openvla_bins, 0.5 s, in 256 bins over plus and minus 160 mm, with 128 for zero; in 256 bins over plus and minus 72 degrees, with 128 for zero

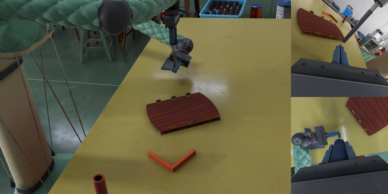R 134 -280 1590, 9 84 54, -28 54 -79, 36. L 151 -139 1699, -34 69 -64, -92 -39 7, 2. Camera 1655, -9 -84 -54

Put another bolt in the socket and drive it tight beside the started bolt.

128 128 128 128 128 128 0 127 128 125 128 127 128 0
